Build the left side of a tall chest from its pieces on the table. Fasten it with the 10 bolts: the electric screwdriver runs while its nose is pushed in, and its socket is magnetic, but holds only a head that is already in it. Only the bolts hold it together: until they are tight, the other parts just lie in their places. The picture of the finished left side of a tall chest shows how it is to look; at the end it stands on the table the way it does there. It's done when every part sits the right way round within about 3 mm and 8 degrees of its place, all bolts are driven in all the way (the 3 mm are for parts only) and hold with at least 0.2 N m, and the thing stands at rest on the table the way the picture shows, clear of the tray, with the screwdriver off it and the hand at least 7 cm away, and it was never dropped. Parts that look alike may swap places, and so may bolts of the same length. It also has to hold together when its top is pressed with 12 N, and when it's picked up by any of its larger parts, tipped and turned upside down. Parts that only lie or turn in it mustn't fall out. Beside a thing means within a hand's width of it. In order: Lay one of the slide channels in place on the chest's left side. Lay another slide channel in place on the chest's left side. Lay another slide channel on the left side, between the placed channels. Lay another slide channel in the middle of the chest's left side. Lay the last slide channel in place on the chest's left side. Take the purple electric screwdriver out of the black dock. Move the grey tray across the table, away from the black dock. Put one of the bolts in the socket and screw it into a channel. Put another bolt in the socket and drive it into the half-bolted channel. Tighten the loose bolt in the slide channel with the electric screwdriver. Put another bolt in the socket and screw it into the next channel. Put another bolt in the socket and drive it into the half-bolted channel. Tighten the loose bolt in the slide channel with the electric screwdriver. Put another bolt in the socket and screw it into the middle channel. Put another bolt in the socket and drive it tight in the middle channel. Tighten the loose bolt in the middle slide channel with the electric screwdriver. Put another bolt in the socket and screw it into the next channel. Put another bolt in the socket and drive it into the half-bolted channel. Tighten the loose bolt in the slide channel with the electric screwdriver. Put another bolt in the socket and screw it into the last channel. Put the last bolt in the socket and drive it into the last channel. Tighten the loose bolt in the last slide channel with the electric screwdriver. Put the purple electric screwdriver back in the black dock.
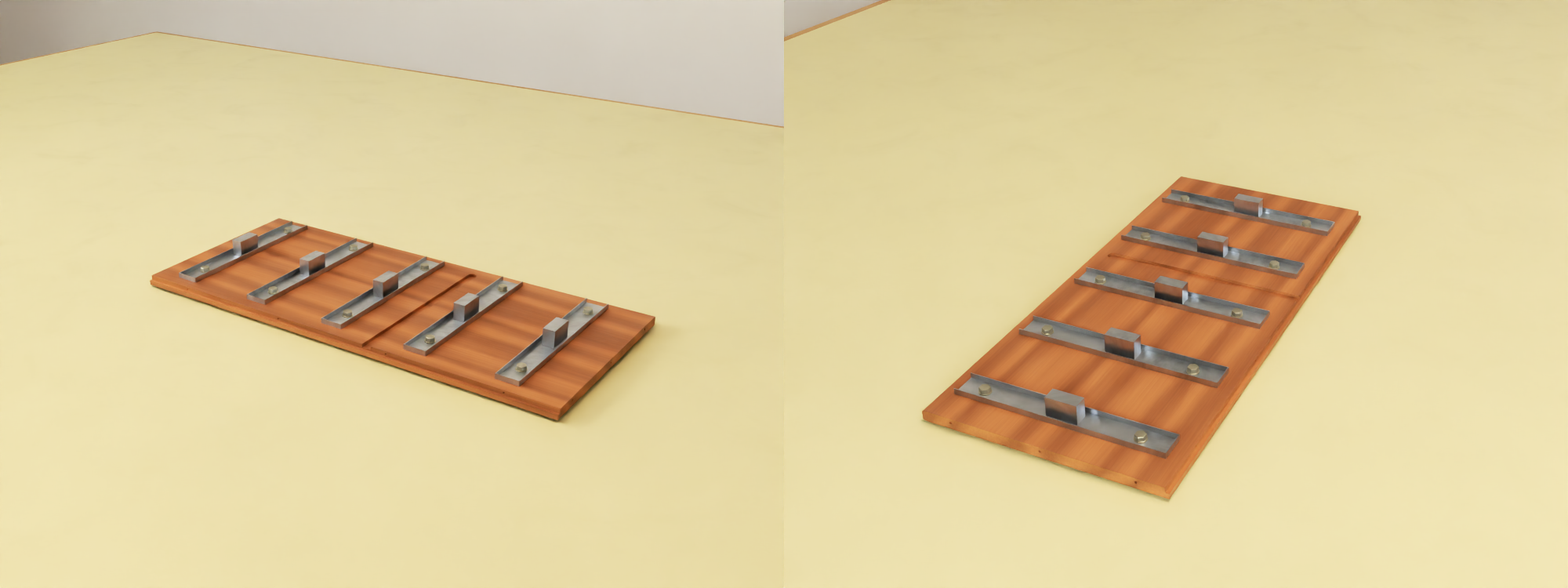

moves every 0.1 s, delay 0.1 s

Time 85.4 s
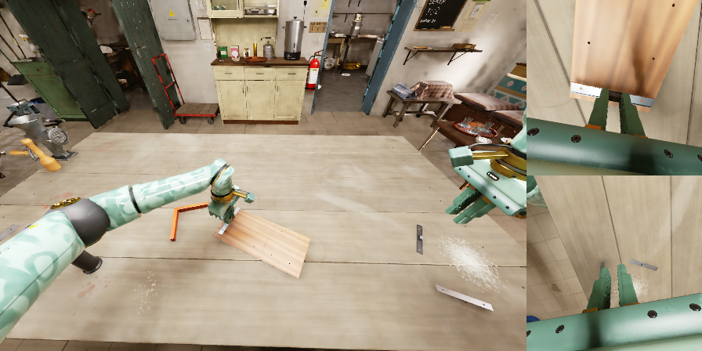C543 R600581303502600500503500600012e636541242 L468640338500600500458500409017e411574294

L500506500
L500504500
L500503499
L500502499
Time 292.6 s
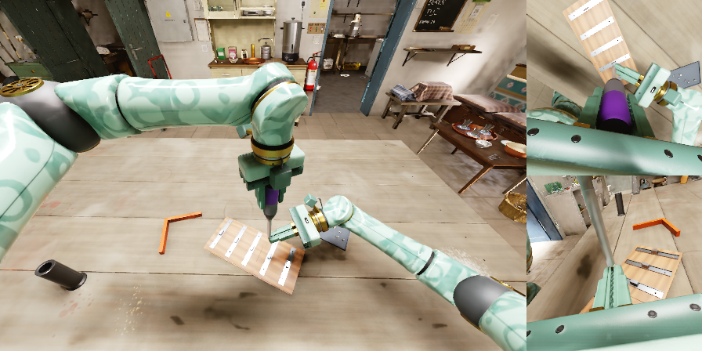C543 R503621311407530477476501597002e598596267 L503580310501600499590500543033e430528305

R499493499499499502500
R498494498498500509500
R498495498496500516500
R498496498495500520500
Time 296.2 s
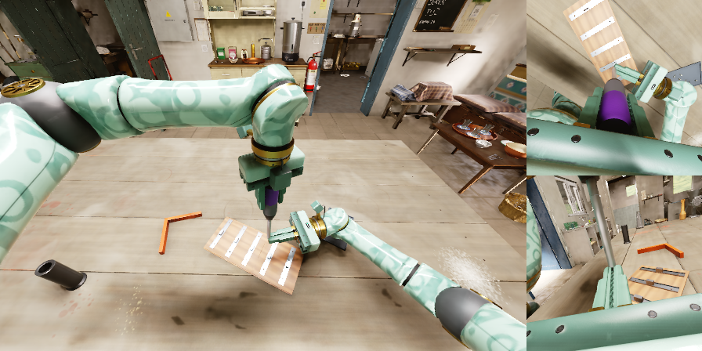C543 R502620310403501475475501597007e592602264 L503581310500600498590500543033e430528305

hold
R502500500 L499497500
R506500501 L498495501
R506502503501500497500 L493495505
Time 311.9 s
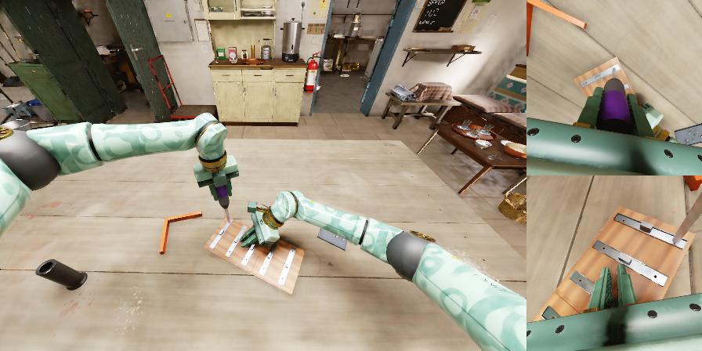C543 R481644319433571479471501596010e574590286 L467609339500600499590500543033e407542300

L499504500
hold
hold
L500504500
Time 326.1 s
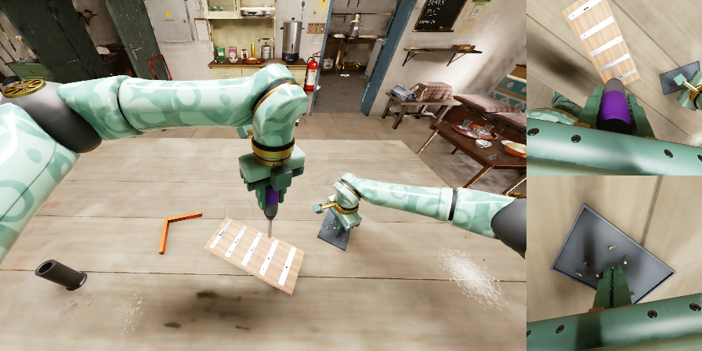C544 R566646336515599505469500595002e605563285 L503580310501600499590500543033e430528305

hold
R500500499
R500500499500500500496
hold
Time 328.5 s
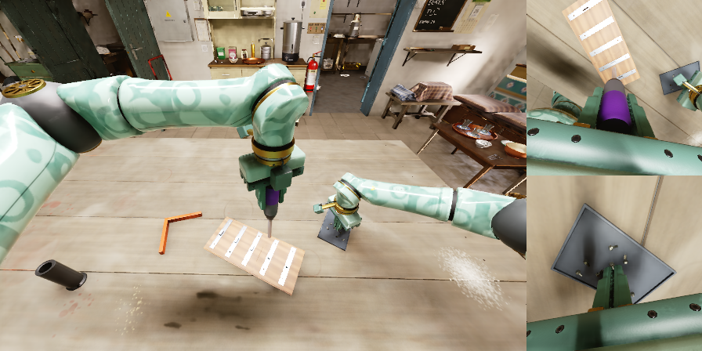C543 R566646336515599504469500595002e605563285 L503580310501600499590500543033e430528305

R494484497500500503500
R487481494498500508505
R474484489495501516500
R463487484494502523500
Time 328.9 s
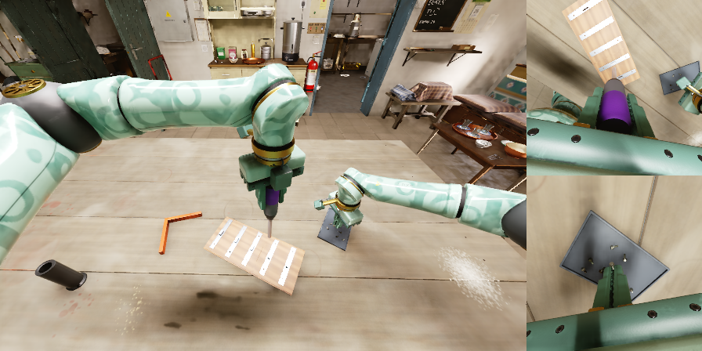C543 R563640334509600504469499595002e607560285 L503580310501600499590500543033e430528305

R455489481493502528500
R452489480492501531500
R451489480491501532500
R452488481491501532500
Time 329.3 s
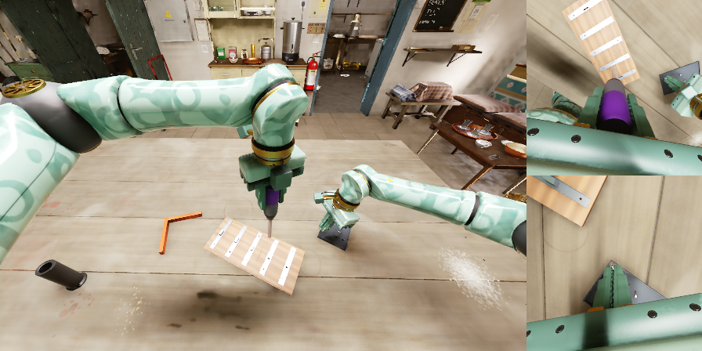C543 R546636327472596493472498596002e611565280 L503580310501600499590500543033e430528305

R452487481491502532500
R452486480491502532500
R453486480491501532500
R455487481491501530500
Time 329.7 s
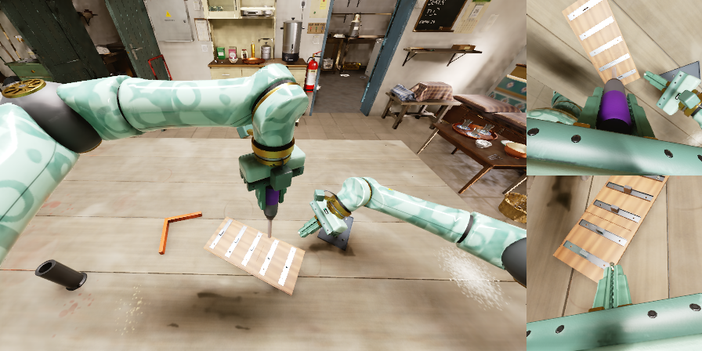C543 R526630319433572483474499597002e610575275 L503580310501600499590500543033e430528305

R460488483493501525500
R466489487495501518500
R475490491497501510500
R483492494499500505500
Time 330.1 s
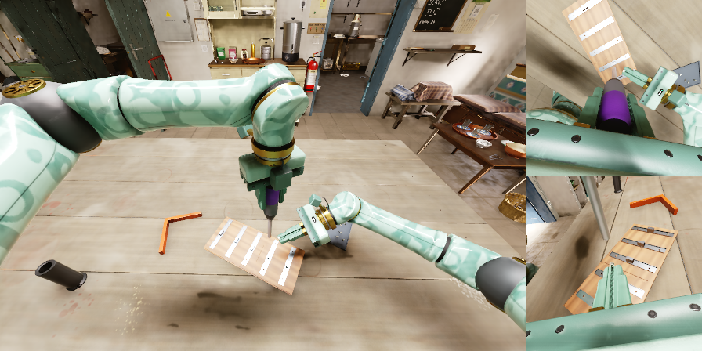C543 R509625312412542477475501597002e604587271 L503580310501600499590500543033e430528305

R489495496
R493497498
hold
hold
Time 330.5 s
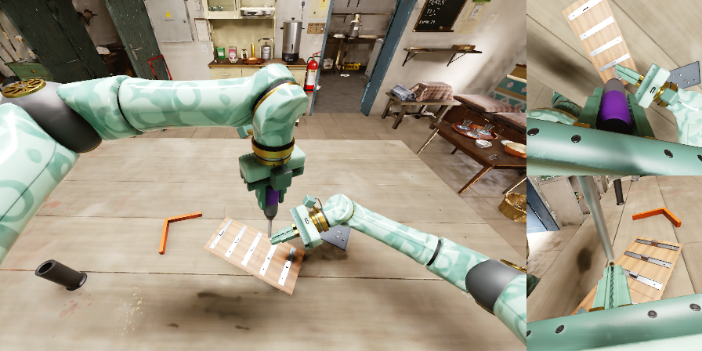C543 R504623311410538477475500597002e602589271 L503580310501600499590500543033e430528305

hold
hold
R500499499
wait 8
R499497499
R497496499
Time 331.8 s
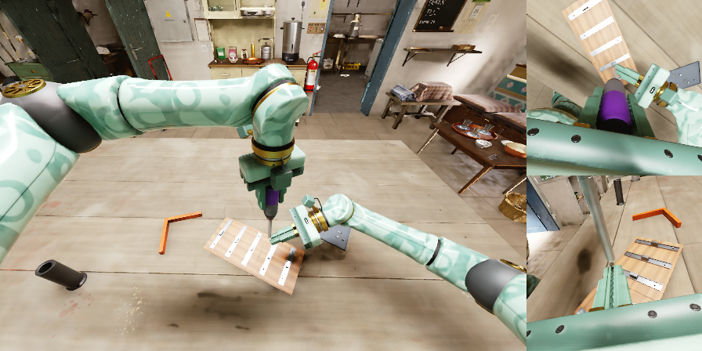C543 R504623311410538477475501597002e602589271 L503580310501600499590500543033e430528305

R498496499
R499496500
R500495500
R500494500499500500500
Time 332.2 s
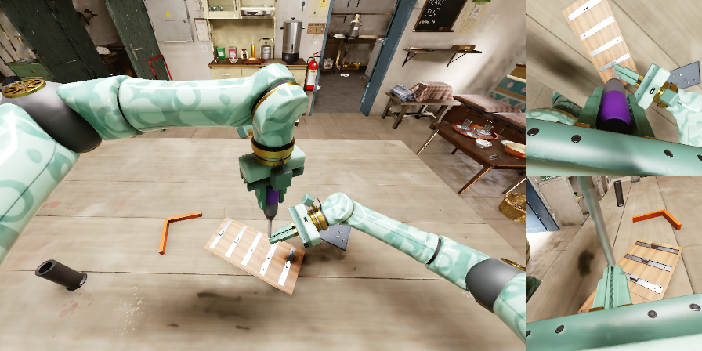C543 R503621311410538477475500597002e602588272 L503580310501600499590500543033e430528305

R500493499
R500492499500500502500
R499493499498500511500
R497494499495500520500
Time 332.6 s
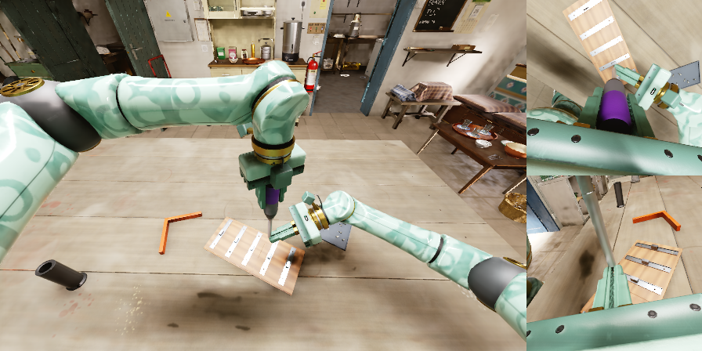C543 R503619311410536477476501597002e603588272 L503580310501600499590500543033e430528305

R497496499493500525500
R497496500494501524505
R498496500496501516500
R500497499
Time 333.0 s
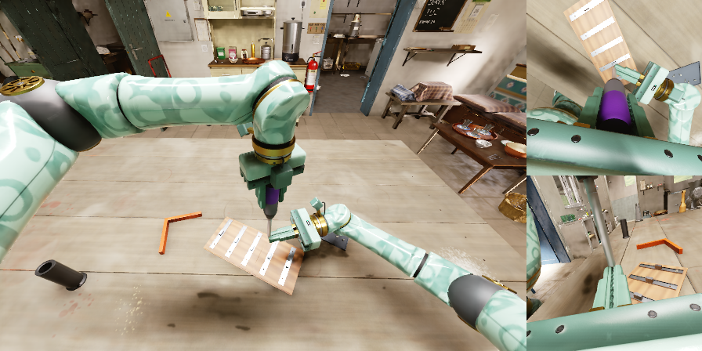C544 R502619311403505476476501597002e597597267 L503580310500600499590501543033e431528305

R501498499500499502500
R501498499
hold
hold
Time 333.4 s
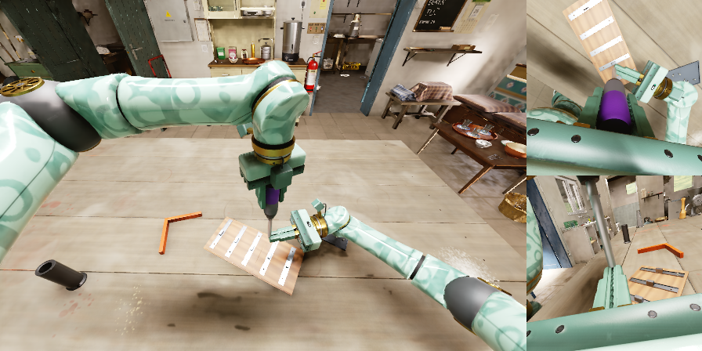C544 R503619311403502475475501597001e596598267 L503580310501600499590500543033e430528305

R499500499
R499502499
R499503499
R500504499
hold
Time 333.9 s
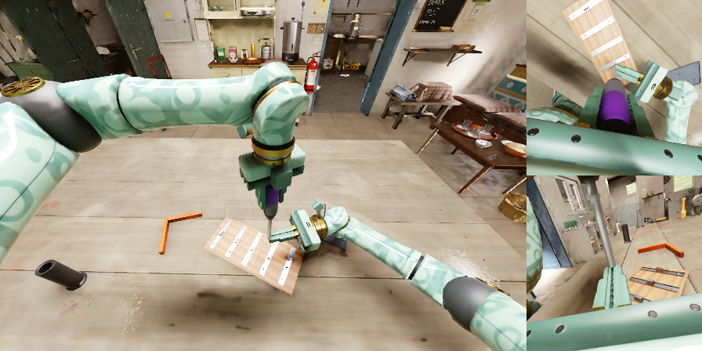C543 R503620311403502475475501597001e595598267 L503580310500600499590500543033e430528305

hold
hold
hold
hold
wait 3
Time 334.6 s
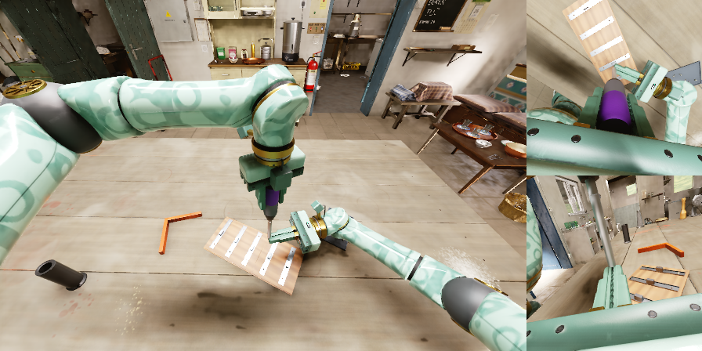C543 R503620311403501475475501597001e595598267 L503581310501600499590500543033e430528305

hold
hold
hold
hold
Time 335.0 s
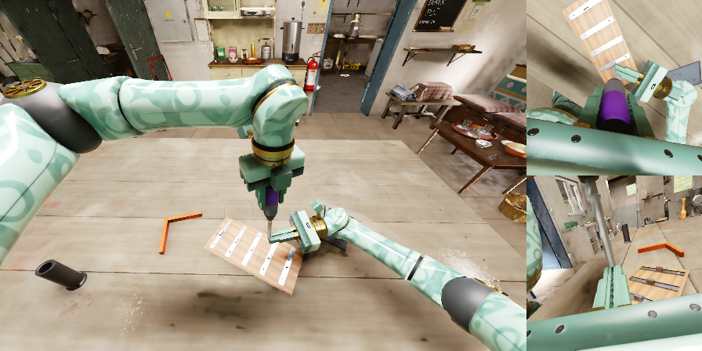C543 R503620310403501475475501597001e595598267 L503581310501600499590500543033e430528305

hold
hold
hold
hold
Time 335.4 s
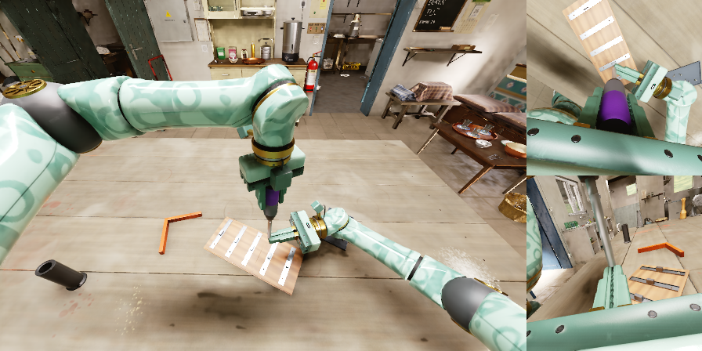C543 R503620310403501475475501597001e595598267 L503581310501600499590500543033e430528305

hold
hold
hold
hold
hold
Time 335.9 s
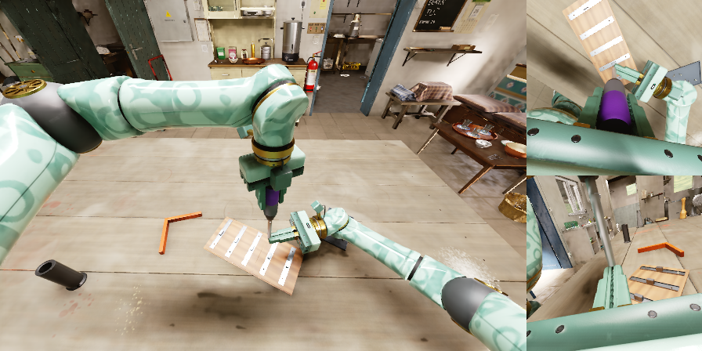C543 R503620310403501475475501597001e595598267 L503581310501600499590500543033e430528305

hold
hold
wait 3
R499500500500500500514
R499500500500500500508
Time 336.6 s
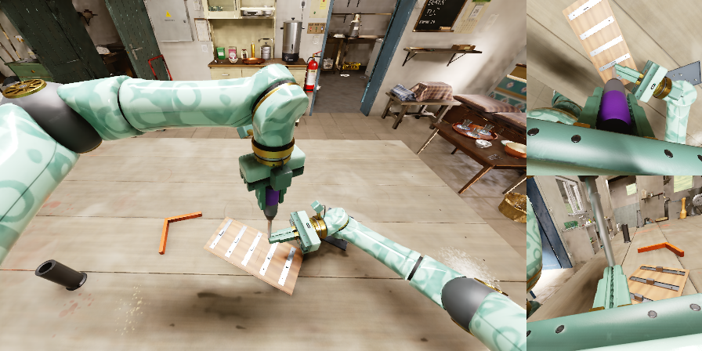C543 R503620310403501475475501597001e595598267 L503581310501600498590500543033e430528305

hold
R500499499
R501499500 L499498499
R505499501 L498496500
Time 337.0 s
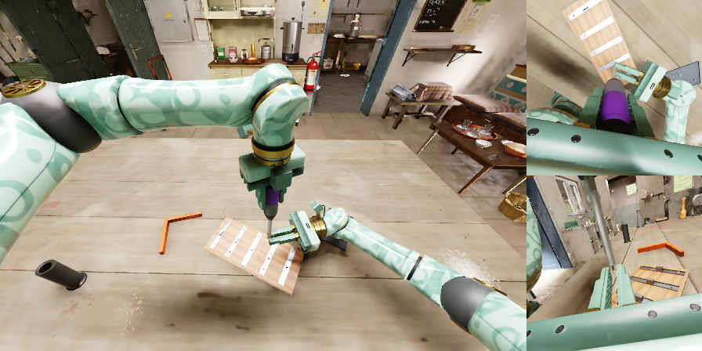C543 R502620311403501475475501597009e595599267 L503580310501600499590500543033e430528305

R507501502501500498500 L495495501
R504505503502500493500 L486497502
R495509504504500487500 L475503503
R478514503506499479500 L465511505
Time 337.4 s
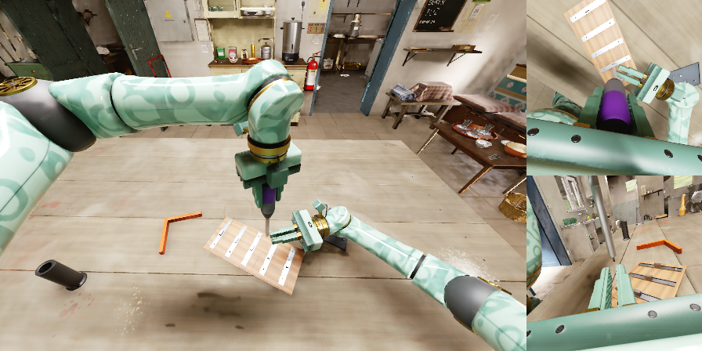C543 R504621312403506475475501597009e596597268 L500580311501600499590500543033e427528304

R464518502507498473500 L460517507
R460520501508498470500 L458519507
R462521501509498470500 L457519507
R466522501508498472500 L458518506
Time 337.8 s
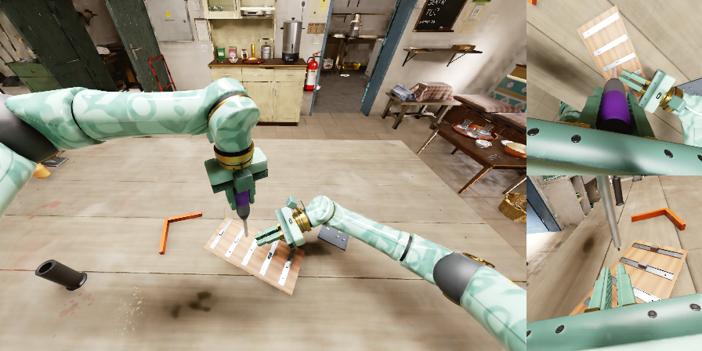C544 R492629313413542475473501596009e592591278 L484586314501600499590500543033e412531301

R472523501506499477500 L458519505
R483522501504500485500 L459519506
R492518501503500492500 L463518506
R498514501 L471518504
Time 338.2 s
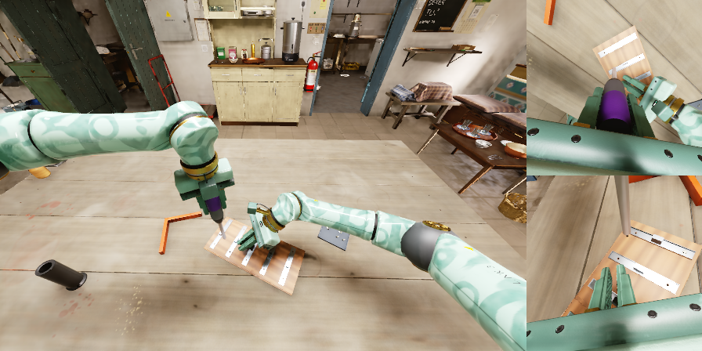C544 R480639313432570478471501596009e579585288 L466595317501600499590499543033e397536294

R500510500 L481517503
R501508499 L491512501
R501506499 L498506500
R500504499
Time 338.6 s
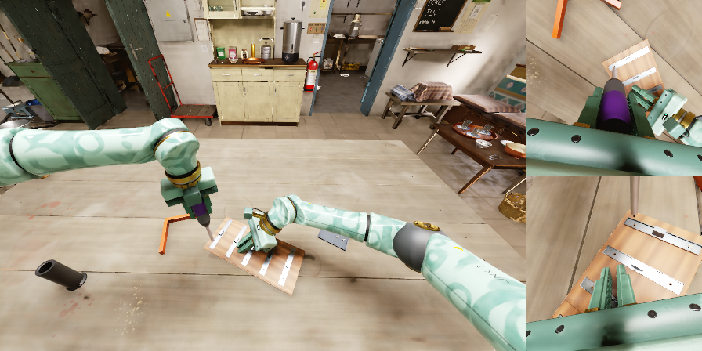C544 R479644314433572479471501596009e576586288 L457603318501600499590500543033e391539290

R500505499
L500499500
hold
hold
hold
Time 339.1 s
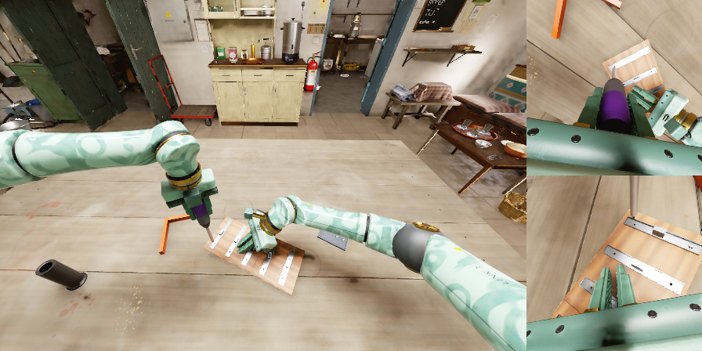C543 R479644314433571479471500596009e576586288 L457603318501600499590500543033e390540290

hold
hold
hold
hold
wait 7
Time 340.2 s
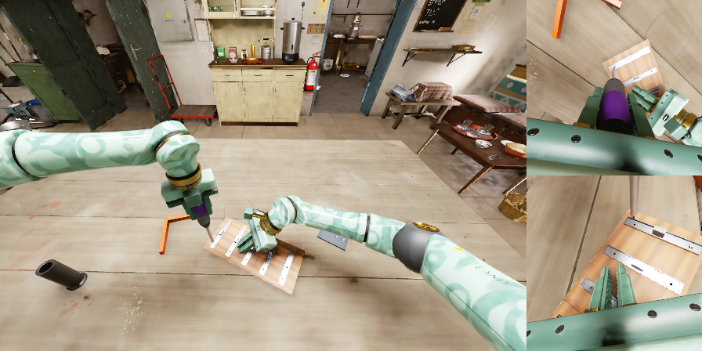C543 R479644314433571479471500596009e576586288 L457603318501600499590500543033e390540290

hold
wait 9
L500500500
L500503501
L500505501
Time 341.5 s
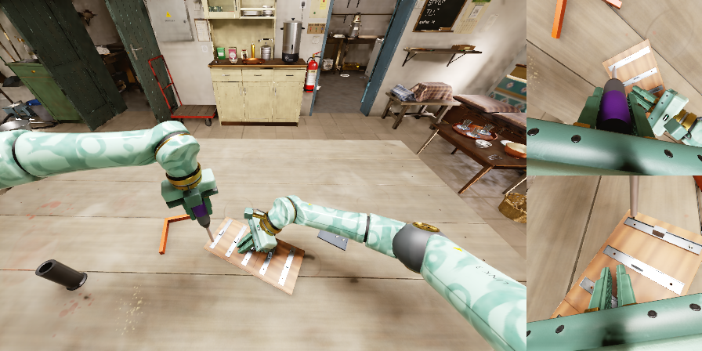C543 R479644314433571479471500596009e576586288 L457604318501600499590500543033e390540290

L501505501
L501504500
L500503500
L499502500
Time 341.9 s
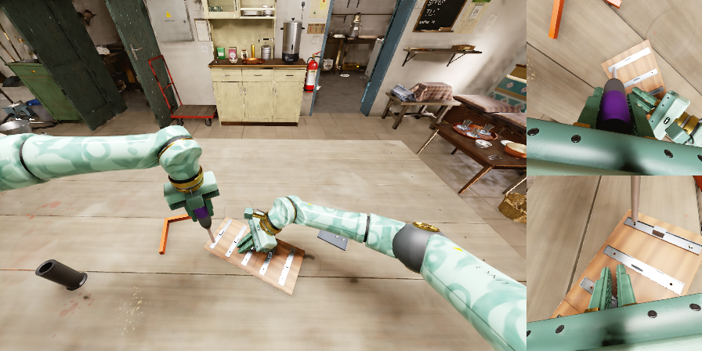C543 R479644314433571479471500596009e576586288 L457606319501600499590500543033e391541291

L499501500
L500501500
L500501500
L500501500
